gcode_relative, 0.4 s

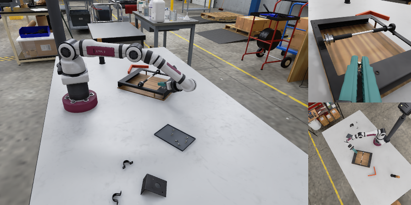R 435 -32 70, -21 91 -36, 97 23 1, 6. Camera 53 -998 575, 29 81 -52, 94 -33 1

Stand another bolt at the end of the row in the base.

G91 G1 X0.3 Y0.4 Z-5.0 A0.1 B0.3 C-0.2 S3.4
